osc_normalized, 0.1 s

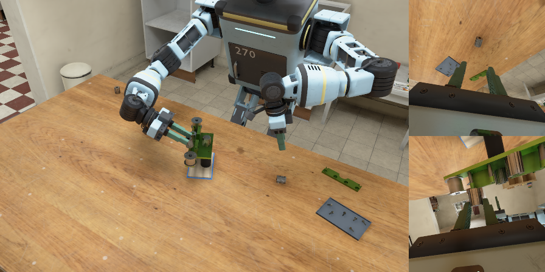R 609 -13 175, -27 87 -40, -96 -28 3, 26. L 463 271 188, -12 28 -95, -92 -39 0, 44. Base. Camera 1325 487 861, -68 -41 -61, -53 85 3

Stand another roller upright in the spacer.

[0.000, 0.000, 0.000, 0.000, 0.000, 0.000, 1.00, -0.031, 0.059, -0.003, 0.046, 0.022, -0.018, 0.20, 0.000, 0.000, 0.000]
